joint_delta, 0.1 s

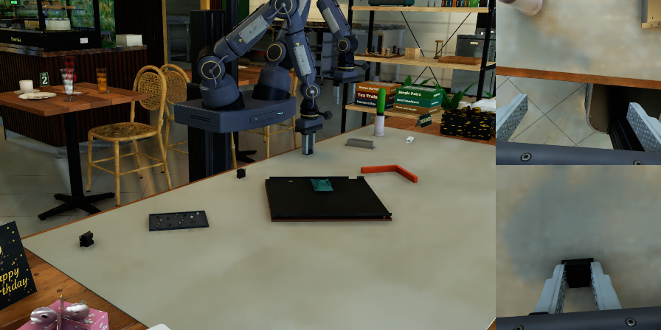R joints -40 63 -15 111 -12 18 44, 366 -4 15, 1 0 -100, -1 -100 0, 26. L joints 7 10 -17 130 -27 35 -2, 301 332 152, 0 -1 -100, 1 -100 1, 110. Torso joints 531. Base. Camera 1452 -1551 546, -64 71 -30, 74 67 1

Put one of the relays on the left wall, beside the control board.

R500500500500500500500474 L502501501498504502493500 B500500500
